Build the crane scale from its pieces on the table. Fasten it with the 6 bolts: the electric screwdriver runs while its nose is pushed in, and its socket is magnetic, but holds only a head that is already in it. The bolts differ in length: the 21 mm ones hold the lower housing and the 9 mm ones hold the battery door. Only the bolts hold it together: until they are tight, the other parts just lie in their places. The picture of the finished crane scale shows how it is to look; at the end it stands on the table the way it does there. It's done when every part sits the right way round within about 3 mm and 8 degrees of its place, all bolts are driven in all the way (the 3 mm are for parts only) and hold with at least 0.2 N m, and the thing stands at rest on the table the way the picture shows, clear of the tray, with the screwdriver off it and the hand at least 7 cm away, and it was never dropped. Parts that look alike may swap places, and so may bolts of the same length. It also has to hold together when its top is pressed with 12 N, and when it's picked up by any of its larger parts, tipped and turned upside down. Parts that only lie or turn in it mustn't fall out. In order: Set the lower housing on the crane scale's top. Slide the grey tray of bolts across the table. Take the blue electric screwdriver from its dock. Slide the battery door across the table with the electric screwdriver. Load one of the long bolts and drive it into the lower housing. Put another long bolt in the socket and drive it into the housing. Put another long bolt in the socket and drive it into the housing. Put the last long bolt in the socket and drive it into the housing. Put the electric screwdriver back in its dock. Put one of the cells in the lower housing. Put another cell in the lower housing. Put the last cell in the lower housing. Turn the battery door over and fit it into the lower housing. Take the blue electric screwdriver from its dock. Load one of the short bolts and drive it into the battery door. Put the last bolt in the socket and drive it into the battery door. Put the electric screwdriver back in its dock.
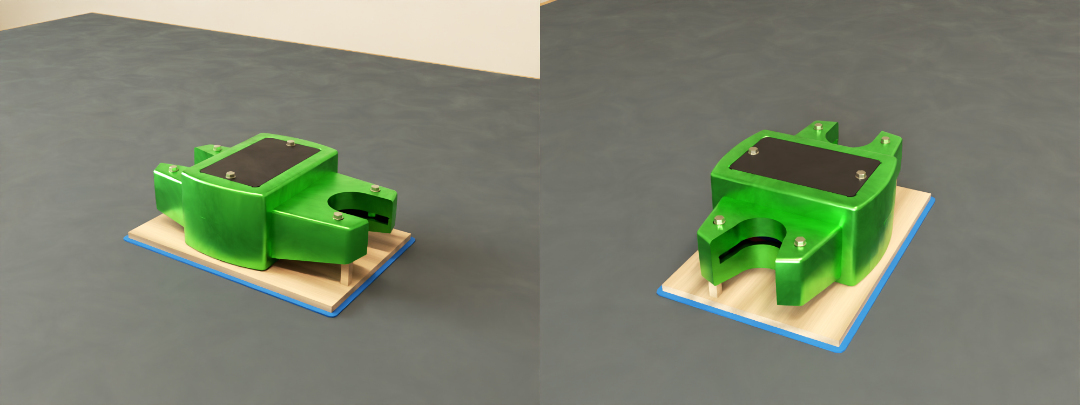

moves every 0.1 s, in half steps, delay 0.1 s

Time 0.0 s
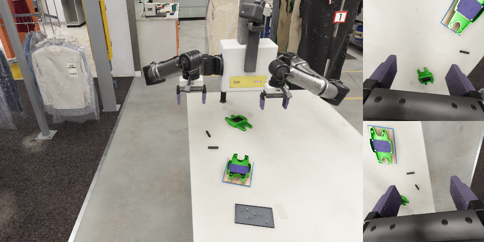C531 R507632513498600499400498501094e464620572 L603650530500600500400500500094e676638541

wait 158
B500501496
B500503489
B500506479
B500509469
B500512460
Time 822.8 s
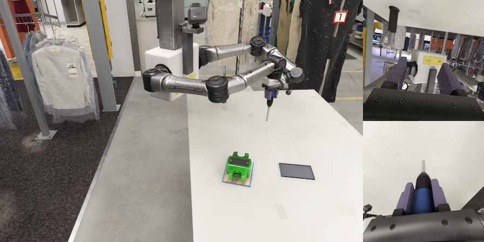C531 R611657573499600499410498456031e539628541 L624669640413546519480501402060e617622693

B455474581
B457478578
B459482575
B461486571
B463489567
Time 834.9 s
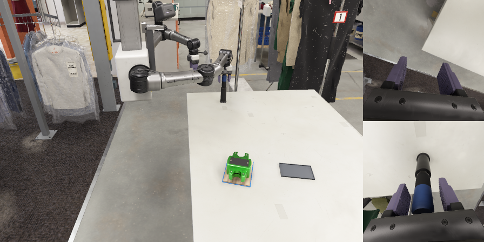C531 R570680689499600500400499494056e531640618 L521674736500600501525501403060e461618791

R500428500
R500440500
R500464500
R500486500
hold
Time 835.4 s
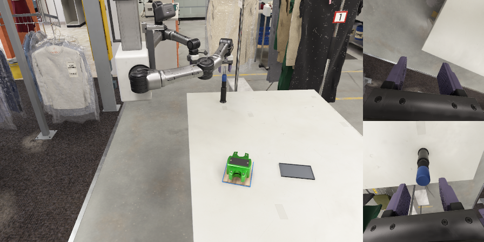C531 R570663689499600500400499494056e531631619 L521674736501600501525501403060e461618791

hold
hold
hold
hold
hold
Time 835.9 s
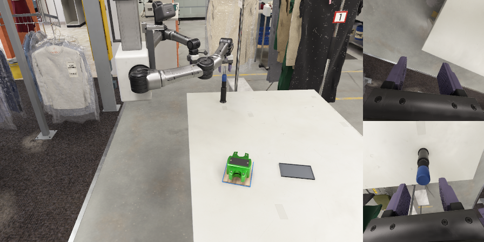C531 R570663689499600500400499494056e531631619 L521674736501600501525501403060e461618791

hold
hold
hold
hold
hold
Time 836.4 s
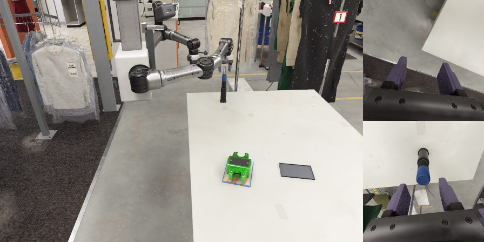C531 R570663689499600500400499494056e531631619 L521674736501600501525501403060e461618791

done
